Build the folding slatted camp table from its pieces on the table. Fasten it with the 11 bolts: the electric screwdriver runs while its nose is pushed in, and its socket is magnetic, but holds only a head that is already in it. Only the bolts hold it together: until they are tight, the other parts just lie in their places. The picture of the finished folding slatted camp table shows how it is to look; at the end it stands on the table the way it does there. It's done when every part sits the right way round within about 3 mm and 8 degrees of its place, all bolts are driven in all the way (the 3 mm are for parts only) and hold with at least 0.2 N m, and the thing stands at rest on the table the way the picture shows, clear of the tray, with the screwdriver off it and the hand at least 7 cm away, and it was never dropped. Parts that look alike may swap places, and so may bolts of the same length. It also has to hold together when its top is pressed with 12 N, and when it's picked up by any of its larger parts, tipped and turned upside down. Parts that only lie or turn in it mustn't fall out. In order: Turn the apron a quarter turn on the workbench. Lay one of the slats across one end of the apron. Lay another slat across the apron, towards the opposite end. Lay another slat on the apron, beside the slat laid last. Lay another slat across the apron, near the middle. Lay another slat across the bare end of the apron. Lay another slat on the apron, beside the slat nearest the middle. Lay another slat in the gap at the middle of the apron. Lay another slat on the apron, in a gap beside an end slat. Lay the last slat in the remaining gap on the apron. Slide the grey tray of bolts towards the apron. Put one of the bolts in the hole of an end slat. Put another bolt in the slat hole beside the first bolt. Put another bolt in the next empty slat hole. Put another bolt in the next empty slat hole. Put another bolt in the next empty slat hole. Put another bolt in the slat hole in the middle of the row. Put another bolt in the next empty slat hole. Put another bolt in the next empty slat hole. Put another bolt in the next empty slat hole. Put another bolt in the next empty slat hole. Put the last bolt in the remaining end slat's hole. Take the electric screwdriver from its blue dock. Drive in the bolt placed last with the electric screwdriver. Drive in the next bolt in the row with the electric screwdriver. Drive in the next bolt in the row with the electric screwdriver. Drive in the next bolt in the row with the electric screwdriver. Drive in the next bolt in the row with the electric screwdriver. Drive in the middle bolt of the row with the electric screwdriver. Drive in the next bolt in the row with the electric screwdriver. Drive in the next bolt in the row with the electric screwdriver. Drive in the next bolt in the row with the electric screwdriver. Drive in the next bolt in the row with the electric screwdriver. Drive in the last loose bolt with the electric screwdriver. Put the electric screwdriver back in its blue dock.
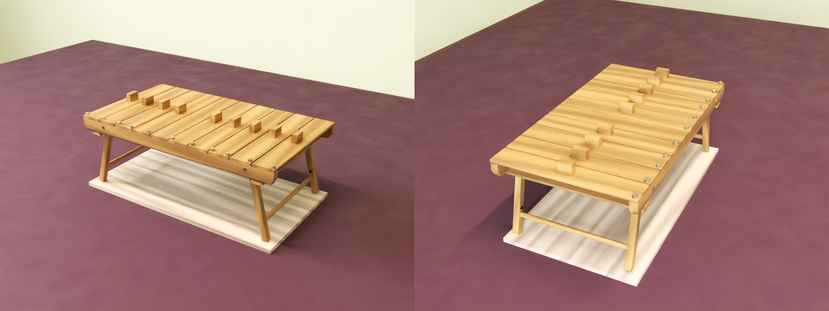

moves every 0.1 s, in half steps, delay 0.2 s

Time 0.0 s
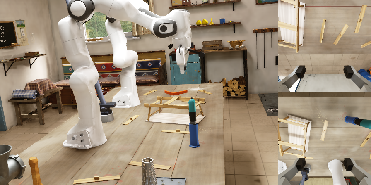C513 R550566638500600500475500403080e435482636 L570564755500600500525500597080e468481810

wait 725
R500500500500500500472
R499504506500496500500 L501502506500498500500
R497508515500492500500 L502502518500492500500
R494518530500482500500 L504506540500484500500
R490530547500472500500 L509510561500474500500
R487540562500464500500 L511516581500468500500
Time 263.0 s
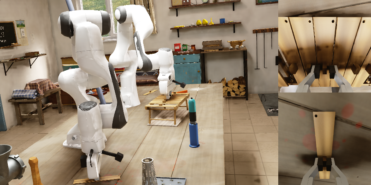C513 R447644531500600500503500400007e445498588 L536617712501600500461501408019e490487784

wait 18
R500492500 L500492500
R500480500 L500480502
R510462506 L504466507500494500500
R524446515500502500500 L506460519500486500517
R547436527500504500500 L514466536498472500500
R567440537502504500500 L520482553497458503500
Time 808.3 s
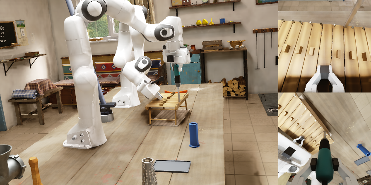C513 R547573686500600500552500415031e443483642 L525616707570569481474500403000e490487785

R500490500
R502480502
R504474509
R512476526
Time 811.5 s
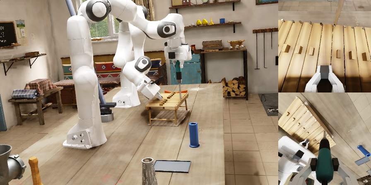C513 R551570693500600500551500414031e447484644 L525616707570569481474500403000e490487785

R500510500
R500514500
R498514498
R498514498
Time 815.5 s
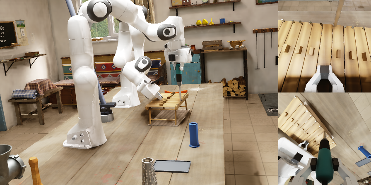C513 R551573693500600500551500414031e448484644 L525616707570569481474500403000e490487785

hold
hold
hold
R500510498
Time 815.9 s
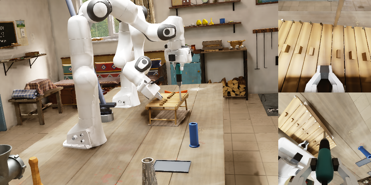C513 R551573693500600500551500414031e448484644 L525616707570569481474500403000e490487785

hold
hold
R498512498
hold
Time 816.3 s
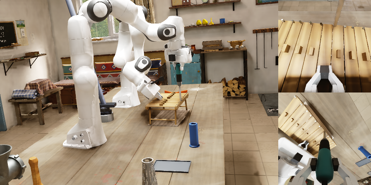C513 R551573693500600500551500414031e448484644 L525616707570569481474500403000e490487785

hold
hold
hold
hold
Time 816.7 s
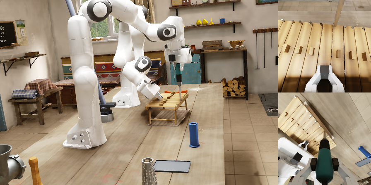C513 R551573693500600500552500414031e448484644 L525616707570569481474500403000e490487785

hold
R500502498
R500492498
R500498498
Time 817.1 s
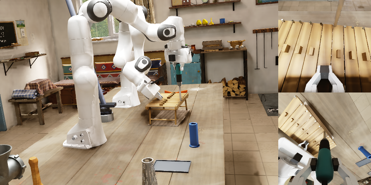C513 R551573693500600500551500414031e448484644 L525616707570569481474500403000e490487785

R498510498
R500514500
R500514500
R500512500
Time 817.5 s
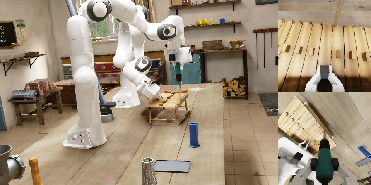C513 R551572693500600501551500414031e447484644 L525616707570569481474500403000e490487785

hold
R498504498
R498492498
R500482502
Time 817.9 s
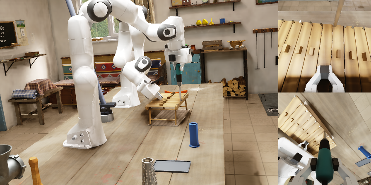C513 R551573693500600500551500414031e448484644 L525616707570569481474500403000e490487785

R502476508
R509472523
R516484537
R517496541
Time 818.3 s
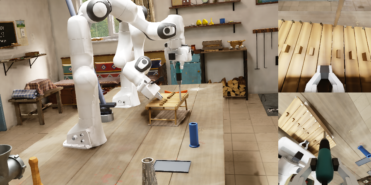C513 R551570694500600500551500414031e447484644 L525616707570569481474500403000e490487785

R513496534
R509496521
hold
hold
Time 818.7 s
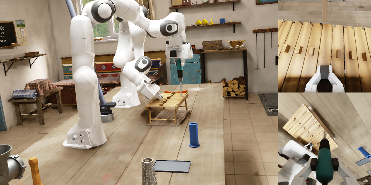C513 R554568701500600500551500414031e452486646 L525616707570569481474500403000e490487785

hold
hold
hold
hold
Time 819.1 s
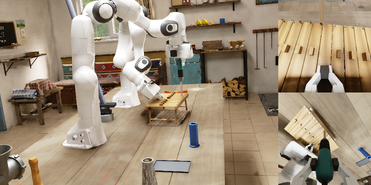C513 R554568702500600500551500414031e452486646 L525616707570569481474500403000e490487785

hold
hold
hold
hold
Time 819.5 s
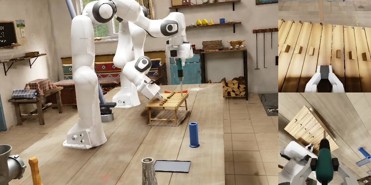C513 R554568702500600500551500414031e452486646 L525616707570569481474500403000e490487785

hold
hold
hold
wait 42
R500502502
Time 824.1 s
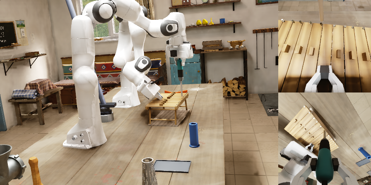C513 R554568702500600500551500414031e452486646 L525616707570569481474500403000e490487785

R500506502
R498508502
R498506502
R500506502
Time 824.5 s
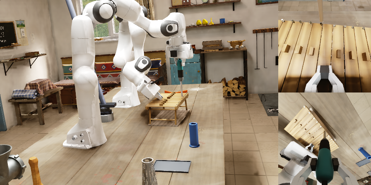C513 R554569702500600500551500414031e453486646 L525616707570569481474500403000e490487785

R500508502
R500508500
R500510500
R500512500
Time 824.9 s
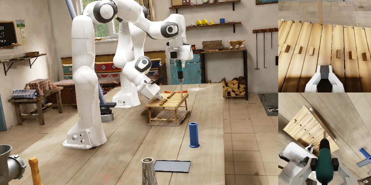C513 R554570703500600500551500414031e453486647 L525616707570569481474500403000e490487785

R500514500
R500514500
R500516498
hold
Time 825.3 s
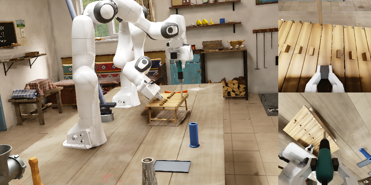C513 R554571703500600500551500414031e454486647 L525616707570569481474500403000e490487785

hold
R498512500
hold
hold
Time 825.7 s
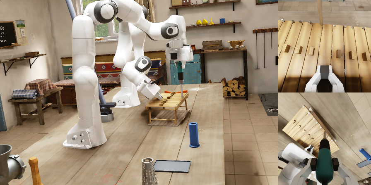C513 R554572703500600500551500414031e454486647 L525616707570569481474500403000e490487785

hold
hold
hold
hold
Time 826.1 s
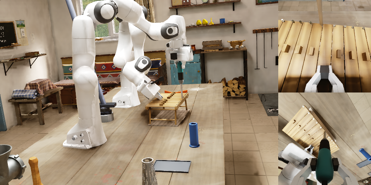C513 R554572703500600500551499414031e454486647 L525616707570569481474500403000e490487785

hold
hold
R498512498
hold
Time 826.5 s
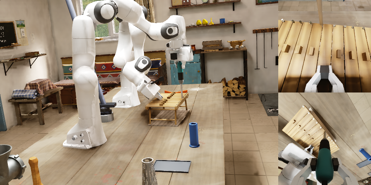C513 R554572703500600500551499414031e454486647 L525616707570569481474500403000e490487785

hold
hold
hold
hold
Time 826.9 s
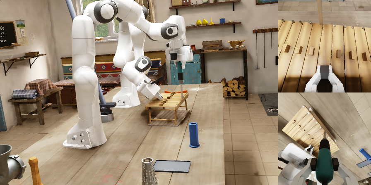C513 R554572703501600500551500414031e454486647 L525616707570569481474500403000e490487785

hold
hold
hold
hold
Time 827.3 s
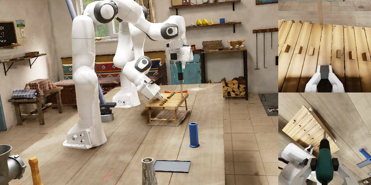C513 R554572703501600500551500414031e454486647 L525616707570569481474500403000e490487785

hold
R498512500
hold
hold
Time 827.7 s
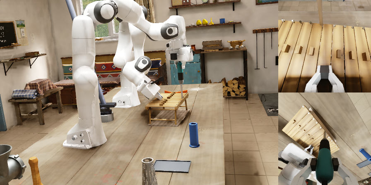C513 R554572703501600500551500414031e454486647 L525616707570569481474500403000e490487785

hold
hold
hold
hold
